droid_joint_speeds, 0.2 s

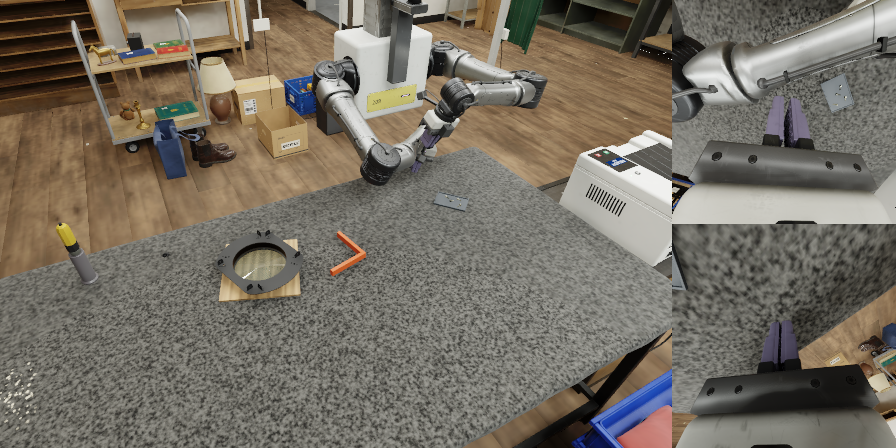R joints 70 4 -101 123 78 -97 -30, 231 32 75, -11 -19 -98, -47 -86 22, 1. L joints 90 14 -80 103 112 -88 -89, 390 -60 289, -32 -19 -93, -4 98 -19, 6. Torso joints 287. Base. Camera 1309 -844 942, -68 34 -65, 45 89 0

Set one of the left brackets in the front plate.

[0.01, 0.17, 0.01, 0.12, 0.00, 0.01, 0.08, 0.96, 0.00, -0.01, 0.00, -0.01, 0.00, 0.00, 0.00, 0.91, 0.000, 0.000, 0.000, 0.00]
